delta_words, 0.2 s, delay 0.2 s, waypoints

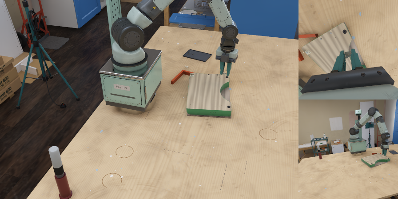R 334 880 1430, 0 100 0, 90 0 -43, 21. Camera 1749, -3 58 81, 100 5 0

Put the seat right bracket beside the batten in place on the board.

R left 10 up 15 near 49 ccw 5 close 21
